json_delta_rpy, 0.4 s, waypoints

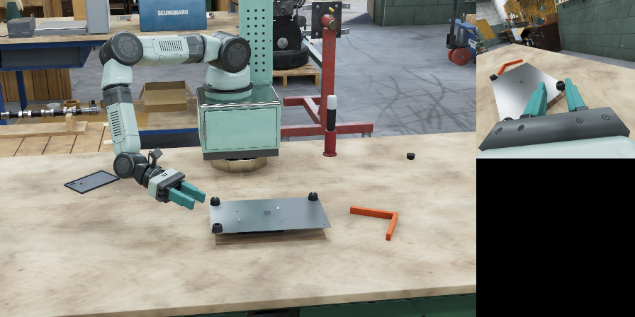R 493 -164 106, 62 75 -22, 77 -63 0, 37. Camera 2013 -197 838, -92 9 -38, 10 99 -2

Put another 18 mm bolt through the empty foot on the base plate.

{"arm": {"position": {"x": -70.6, "y": -67.6, "z": 16.4}, "rotation": {"roll": -5.3, "pitch": 3.9, "yaw": 5.0}}}
